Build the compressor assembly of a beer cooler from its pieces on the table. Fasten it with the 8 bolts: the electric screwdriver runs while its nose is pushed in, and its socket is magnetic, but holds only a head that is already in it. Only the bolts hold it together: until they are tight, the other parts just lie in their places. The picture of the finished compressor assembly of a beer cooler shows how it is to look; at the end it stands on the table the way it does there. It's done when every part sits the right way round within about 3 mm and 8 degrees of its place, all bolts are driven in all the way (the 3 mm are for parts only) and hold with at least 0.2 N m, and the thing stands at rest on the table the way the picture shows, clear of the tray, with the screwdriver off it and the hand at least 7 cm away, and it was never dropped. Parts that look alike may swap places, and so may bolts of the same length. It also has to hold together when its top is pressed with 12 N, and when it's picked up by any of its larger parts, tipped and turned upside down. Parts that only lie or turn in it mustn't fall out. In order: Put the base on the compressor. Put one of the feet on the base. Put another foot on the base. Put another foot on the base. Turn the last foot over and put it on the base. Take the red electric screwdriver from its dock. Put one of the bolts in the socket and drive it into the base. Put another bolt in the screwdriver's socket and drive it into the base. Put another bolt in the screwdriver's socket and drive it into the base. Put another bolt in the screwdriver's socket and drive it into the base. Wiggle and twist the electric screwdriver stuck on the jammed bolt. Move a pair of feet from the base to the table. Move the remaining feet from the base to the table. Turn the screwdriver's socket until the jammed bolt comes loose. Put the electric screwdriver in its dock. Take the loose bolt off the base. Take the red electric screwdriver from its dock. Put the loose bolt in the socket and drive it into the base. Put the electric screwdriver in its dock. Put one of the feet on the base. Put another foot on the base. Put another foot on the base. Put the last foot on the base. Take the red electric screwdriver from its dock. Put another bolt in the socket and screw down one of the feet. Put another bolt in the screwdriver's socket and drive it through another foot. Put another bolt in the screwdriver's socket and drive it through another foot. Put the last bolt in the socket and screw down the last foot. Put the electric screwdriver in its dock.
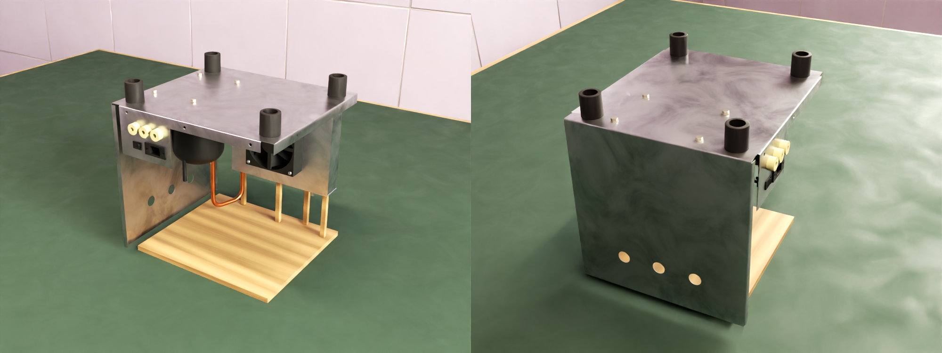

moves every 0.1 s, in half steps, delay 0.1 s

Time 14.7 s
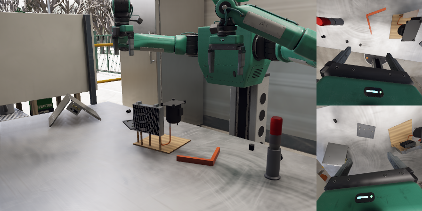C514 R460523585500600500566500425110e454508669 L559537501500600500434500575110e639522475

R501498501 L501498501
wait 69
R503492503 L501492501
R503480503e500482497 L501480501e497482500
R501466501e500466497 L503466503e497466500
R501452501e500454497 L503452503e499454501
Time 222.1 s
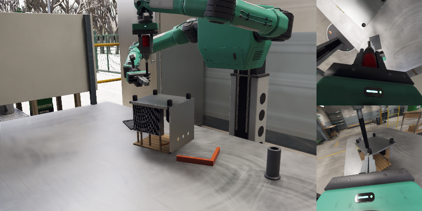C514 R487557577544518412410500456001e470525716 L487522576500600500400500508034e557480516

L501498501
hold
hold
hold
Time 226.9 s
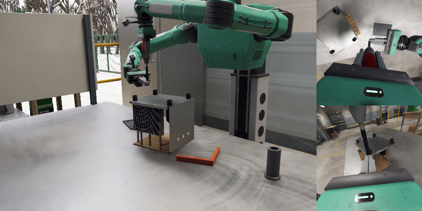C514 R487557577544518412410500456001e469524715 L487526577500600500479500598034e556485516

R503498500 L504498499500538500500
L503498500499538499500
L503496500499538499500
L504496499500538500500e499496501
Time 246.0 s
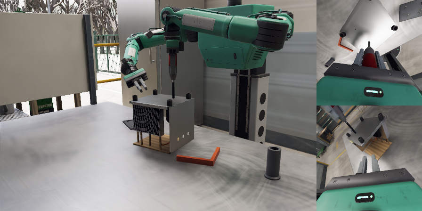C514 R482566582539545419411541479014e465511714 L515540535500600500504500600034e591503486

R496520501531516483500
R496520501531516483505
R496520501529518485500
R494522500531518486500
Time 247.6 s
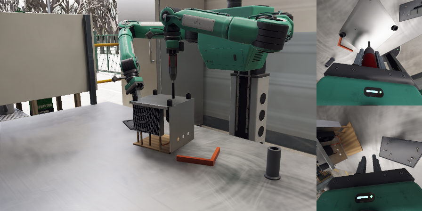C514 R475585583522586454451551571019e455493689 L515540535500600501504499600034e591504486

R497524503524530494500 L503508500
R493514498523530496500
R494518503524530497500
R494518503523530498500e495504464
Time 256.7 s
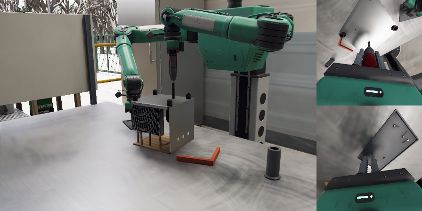C514 R469611585500600500532500595010e454503660 L515540535500600500504500600034e592503486

hold
hold
R503502500501500501489
hold
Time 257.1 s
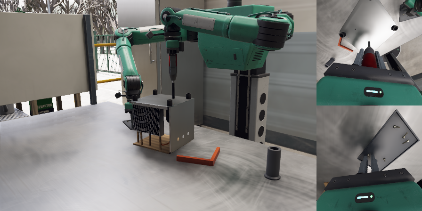C514 R469611585500600500532500595011e454504660 L515540535500600500504500600034e592503486

hold
hold
hold
R501498501
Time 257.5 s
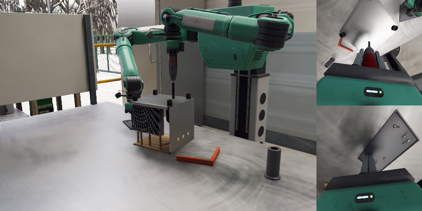C514 R469611585500600500532500595001e454504660 L515540535500600500504500600034e592503486

R501492501 L501506499
R501484501
R503478500 L501504499
R503476500499498499500 L501502499
R501476499499496499500 L501500499
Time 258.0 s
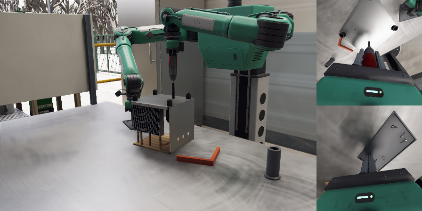C514 R469608585500600500532500595001e454502662 L515540535500600501504499600034e591503486

R504478499496492498500 L503498500
R507480496493488498500 L504496499e501492499
R507480496489480497500 L504494499e503482497
R509480495486474496500 L503492500e501476499
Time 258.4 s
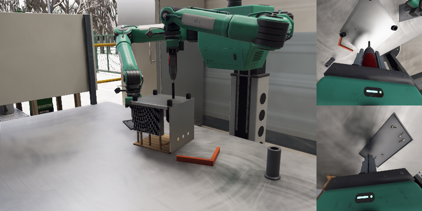C514 R470604584501600496525503597001e453500665 L515539535500600501504499600034e592501486

R510478496483472496500 L503484500
R511478498480470496500 L503476500
R513480496480468496500 L504476502
R512478495480468496500 L503476503
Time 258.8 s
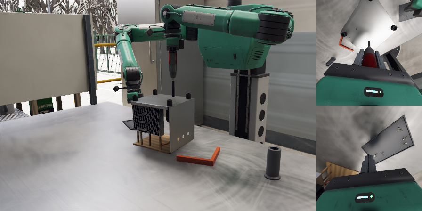C514 R472600584507599484503516599001e453499673 L515536535500600500504500600034e592497486

R510476496479468497500 L501478501
R511476498479470500500 L501480501
R512476495479470500500 L503480503
R512476495479470500500 L501480504
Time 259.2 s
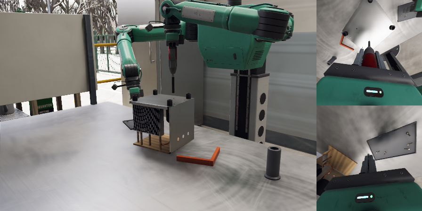C514 R474595583513595472481530593001e454499681 L515533535500600500504500600034e591495486

R509478495479470503500 L500480506e493482504
R509478495479472503500 L500482508e494474505
R512478495479472503500e504506526 L497484511e493472507
R513476496477472504500 L494486514e488476508
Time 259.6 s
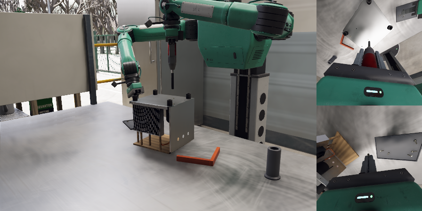C514 R475591581519590460461544581001e455501687 L514529537500600500504500600034e590491487

R510472493476472506500 L491484516
R512476495474472507500 L490490519
R511478498474474507500 L487492522
R510476496475474509500 L483490526
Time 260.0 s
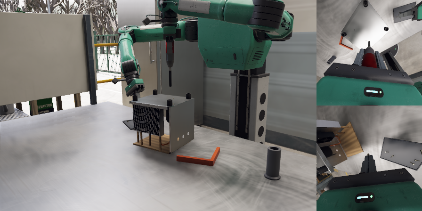C514 R477586580524583449443555561001e456501694 L511527541500600500504500600034e586488489

R512476495474474510500 L481490530
R513474496474476510500 L481490530e471490521
R513474496472476511500 L481490530
R513474496472476511500 L481492530
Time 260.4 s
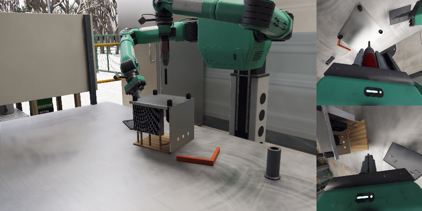C514 R479581580529574439430560538001e458505700 L506526547500600500504500600034e580486493

R512474495472478511500 L481492533
R512474495472478514500 L483492534
R512474495472480514500 L481490536
R510474496472480514500 L480492534
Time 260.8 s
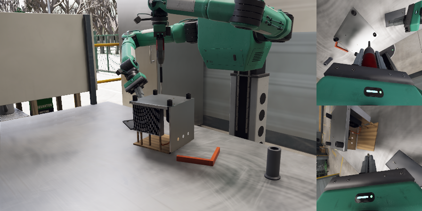C514 R481575579534563430419557513001e461509705 L502525554500600500504500600034e573485499

R511474498471482515500 L478492533
R512474495469482517500 L478490533
R512474495469482517500 L480490534
R513474496469484517500 L481490533e473490530
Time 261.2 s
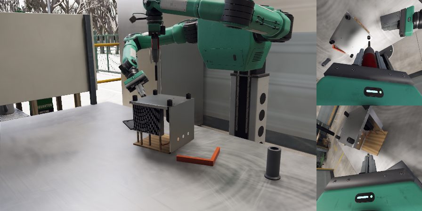C514 R483570578537551423413548490001e463514709 L496523561500600500504500600034e567484504

R511472498469486517500 L483490532
R511472498471486518500 L483492529
R511474498471486518500 L483494529
R513476496469488520500 L483494529
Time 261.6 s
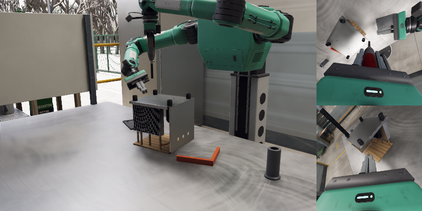C514 R484565577540539417410532471001e466521713 L491522568500600500504500600034e562483510

R510474496469490520500 L486494526
R509474498469492520500 L489496521
R510476499472492517500e514526506 L491496516
R510478499478492514500 L492494515
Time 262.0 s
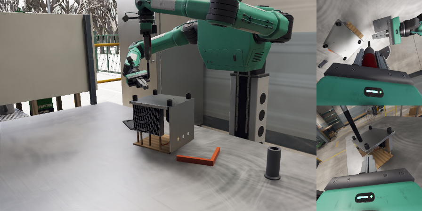C514 R486560577542525413409511460001e470527716 L488522573500600500504500600034e558482515

R507484499482494510500 L495496512
R507490499488496508500 L497498511
L497496508
R504494499499500501500 L500496506
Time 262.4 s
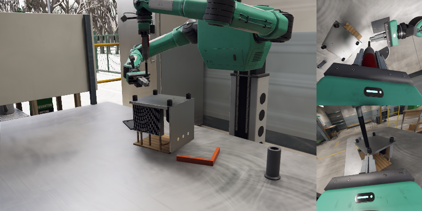C514 R487557577544519412410500455001e471529716 L486522576500600500504500600034e556482517

hold
L503498500
L503498500
hold
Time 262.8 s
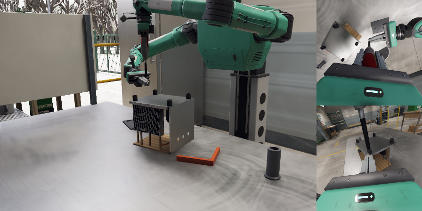C514 R487557577544519412410500456001e471529716 L485522577500600500504500600034e556482517

hold
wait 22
L506502500
L511512501
L511516501
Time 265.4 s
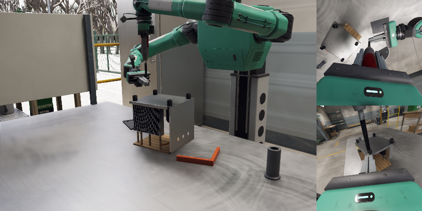C514 R487557577544519412410500456001e471529716 L486524577500600500504500600034e556483517

L507514499
L504508499500492500500
L501504499500476500500
L503500497500464500500
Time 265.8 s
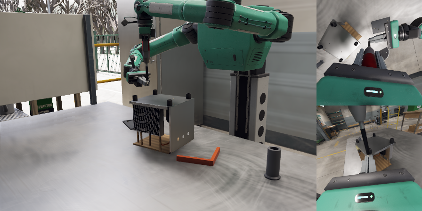C514 R487557577544519412410500456001e471529716 L486526577500600500496500600034e556485516

L506498497500462500500e501492499
L509496498499462501500
L508496500497462500500
L504498504499462499500
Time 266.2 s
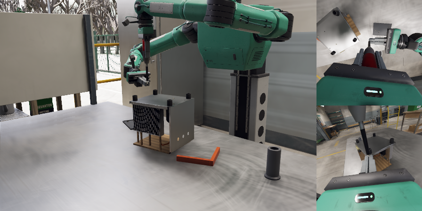C514 R487557577544519412410500456001e471529716 L487526576500600500464500593034e557483516

L500498506499462499500
L498498504500462500500
L499498499501462501500
L502498496501462501500
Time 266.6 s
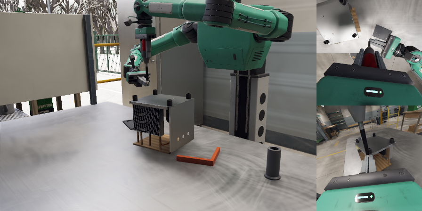C514 R487557577544519412410500456001e471529716 L486526577500600500442500582034e556483517

L504498496500462500500
L506498497499462501500e503492500
L507498499499462501500
L507498502500462500500
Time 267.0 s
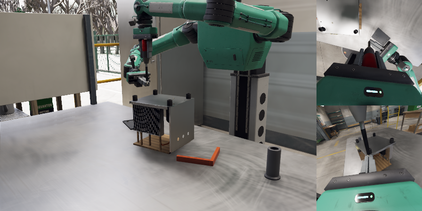C514 R487557577544519412410500456001e471529716 L487527577500600500421500562034e557482516

L504498502500462500500
L501498501500462500500
L501498501500462500500
L503498500500462500500
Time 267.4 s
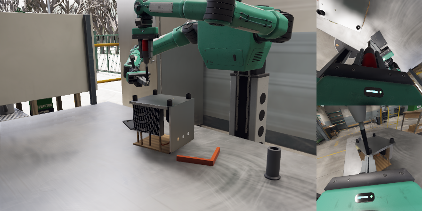C514 R487557577544519412410500456001e471529716 L487527577500600500407501536034e557481517

L503498500500462500500e499494501
L504498499500462500500
L504498502500462500500
L504500502500462500500
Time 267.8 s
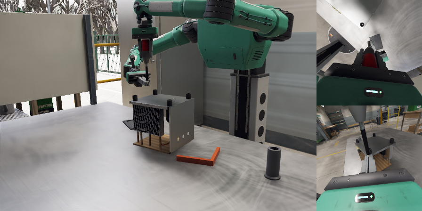C514 R487557577544519412410500455001e471529716 L487527577501600500400501508034e557480517

L503496500501462501500
L503496500501474501500
L503498500500496500500
L504498502500518500500
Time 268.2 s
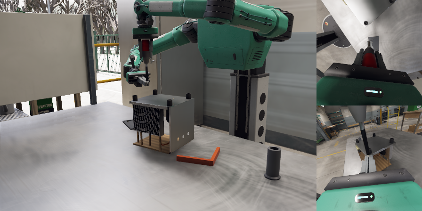C514 R487557577544519412410500456001e471529716 L487527577501600500400501491034e557480517

L503498500501530501500
L503498500501528501500e501500501
L504496499
L503494500
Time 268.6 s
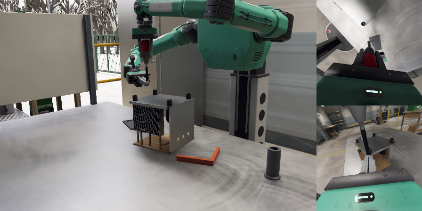C514 R487557577544519412410500456001e471530716 L487527577501600500400501507034e557480517

hold
hold
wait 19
L504494502
hold
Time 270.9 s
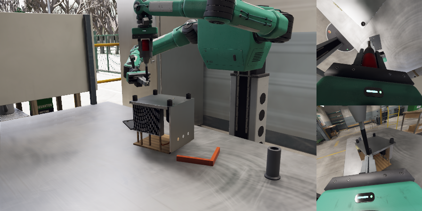C514 R487557577544519412410500456001e471529716 L487526577501600500400501507034e557480517

hold
L504496499
hold
hold
L503496500
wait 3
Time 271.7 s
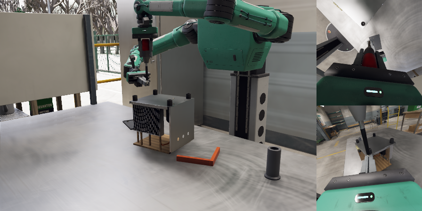C514 R487557577544519412410500456001e471529716 L487526577500600500400500507034e557479517

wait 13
L504498499
L504500499500508500500
L503502497500524500500
L503502497500534500500
L504500496499536501500
L507500499499538501500
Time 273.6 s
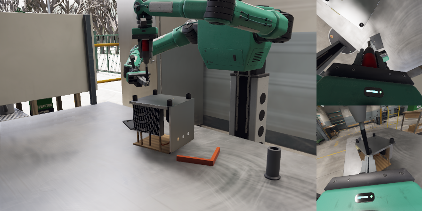C514 R487557577543519412410500456001e471529716 L487527577501600500403500525034e557481516

L507500502499540501500
L505500503497538500500
L501500504499538499500
L500500503501538499500e494502505
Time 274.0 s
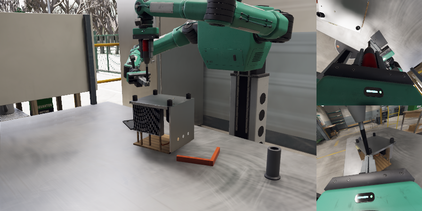C514 R487557577544519412410500456001e471529716 L487527577500600499415500552034e557482516

L499500499500538500500
L502500496501538501500
L504502496501538501500
L504500496500538500500
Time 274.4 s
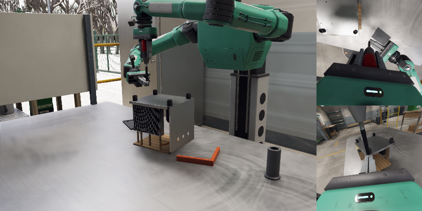C514 R487557577543519412410500456001e471529716 L486527577500600500433500574034e557483516

L506498500499538501500
L505498503499538501500
L504498502499538501500
L503498500500538500500
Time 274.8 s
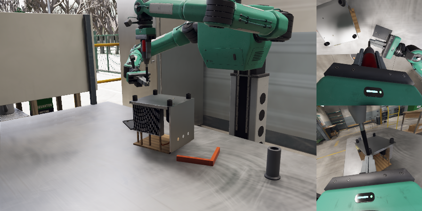C514 R487557577544519412410500456001e471529716 L487527577500600500457500590034e557484516

L503498500500538500500
L503498500500540500500e498498504
L504498502500538500500
L504496502500538500500
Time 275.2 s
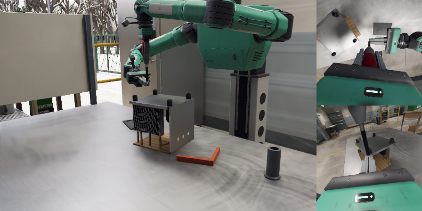C514 R487557577544519412410500456001e471529716 L487527577500600500485500599034e557484516

L504496502500538500500
L503498500500538500500
L503498500500538500500
L503498500500528500500
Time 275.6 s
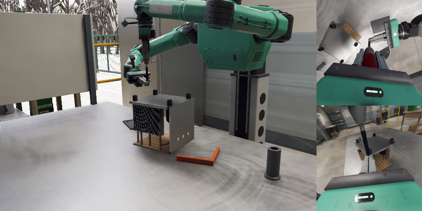C514 R487557577544519412410500456001e471529716 L487527577500600500514500599034e556485517

L504498502500506500500
L504498502501486501500
L503496500501472501500
L504496499501472501500
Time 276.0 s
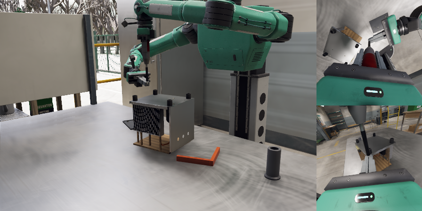C514 R487557577544519412410500456001e471529716 L487527577500600500515500599034e556485516

L504494499500484500500
hold
hold
hold
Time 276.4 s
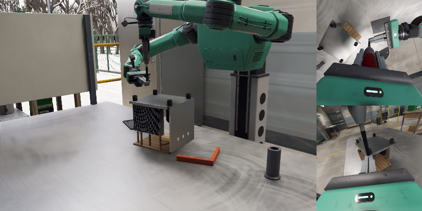C514 R487557577544518412410500456001e471529716 L487527577500600500504500600034e556485516

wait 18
L504496502
L506500500
hold
R503498500500500500514
R503496500500500500512
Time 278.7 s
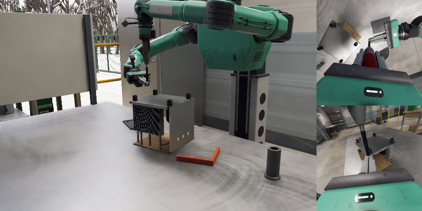C514 R487557577544519412410500455005e471529716 L487527577500600500504500600034e556485516

L503498500
R503498500
hold
R503498503 L504494499
R500496508 L504490496e501492499
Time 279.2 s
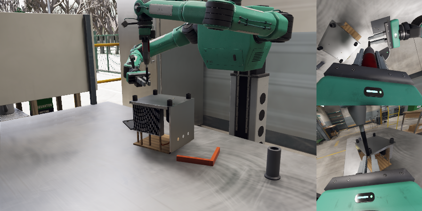C514 R487557577544519412410500455013e471529716 L487528577500600500504500600034e556485516

R495494515 L508486485
R493494522 L512484471
R493496519 L517490450
R494494514 L522492429
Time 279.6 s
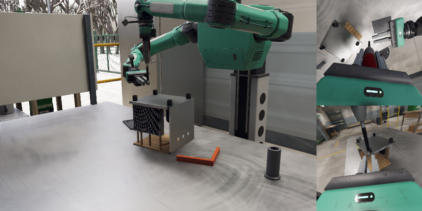C514 R485556581544519412410500456013e472527720 L488526573500600500504500600034e560484512

R498496507 L528500411
L530504401e553506445
L528504400
L527502404
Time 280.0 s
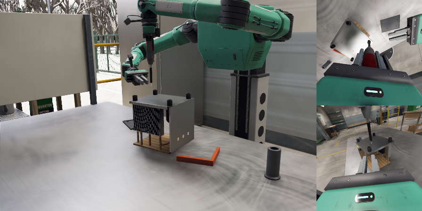C514 R484556582544519412410500455013e473526720 L493526553500600500504500600034e571485500

L526504407
L527506404
L525506408e549506467
L524508416
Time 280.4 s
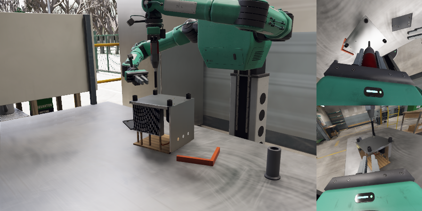C514 R484556582544519412410500455013e473527721 L498528532500600500504500600034e583488491

L519510434
L514516453
L510520475
L506520492
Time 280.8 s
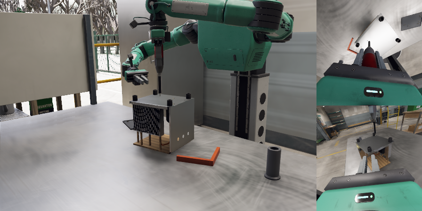C514 R484556582544519412410500455013e473527721 L501532519500600500504500600034e588490488

L504514499
L503506500
hold
hold
